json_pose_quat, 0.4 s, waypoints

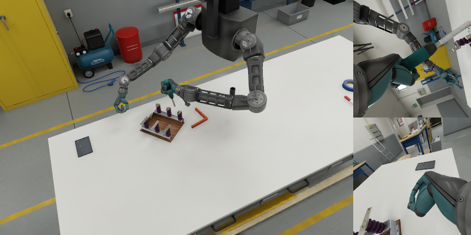R 695 -191 116, 1 82 -58, 98 -11 -14, 0, tips 18 39 106, 20 50 107, 7 43 70, -10 41 62. L 512 -14 328, 79 -59 -19, 59 81 -7, 0, tips 36 -63 103, 20 -35 71, 6 -34 70, -9 -32 64. Base. Camera 1082 1091 1340, -36 -60 -71, -80 59 -8
{"right": {"position": [0.695, -0.191, 0.116], "rotation": [0.351, -0.682, -0.569, -0.297], "gripper": 0.000, "thumb": [0.018, 0.039, 0.106], "index": [0.020, 0.050, 0.107], "middle": [0.007, 0.043, 0.070], "ring": [-0.010, 0.041, 0.062]}, "left": {"position": [0.512, -0.014, 0.328], "rotation": [0.597, 0.216, 0.739, -0.225], "gripper": 0.000, "thumb": [0.036, -0.063, 0.103], "index": [0.020, -0.035, 0.071], "middle": [0.006, -0.034, 0.070], "ring": [-0.009, -0.032, 0.064]}, "base": [0.000, 0.000, 0.000]}

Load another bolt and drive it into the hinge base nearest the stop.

{"right": {"position": [0.696, -0.191, 0.116], "thumb": [0.019, 0.041, 0.105], "index": [0.020, 0.048, 0.106], "middle": [0.007, 0.044, 0.070]}, "left": {"position": [0.458, -0.011, 0.338], "rotation": [0.616, 0.307, 0.666, -0.287], "thumb": [0.034, -0.065, 0.102], "index": [0.021, -0.044, 0.056], "middle": [0.005, -0.045, 0.057], "ring": [-0.010, -0.042, 0.055]}}
